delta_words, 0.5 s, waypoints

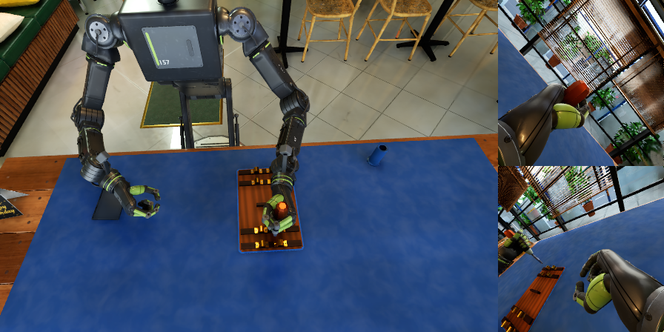R -287 698 312, 90 42 11, 12 0 -99, 2, tips 18 35 106, 18 60 108, 7 43 74, -10 40 66, -21 39 59. L 14 579 187, -75 -7 -66, -66 11 74, 0, tips 35 -64 102, 20 -37 68, 5 -36 68, -9 -32 63, -22 -31 61. Base. Camera 824, -2 85 53, 100 2 0

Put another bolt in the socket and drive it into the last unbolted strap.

R tipaway 0 close 1t500501499i500500500m500500500l500500500 L right 32 down 34 near 10 tipaway 1 tipright 1t500498499i502490490m499490492r499488490l500490486 B500500500
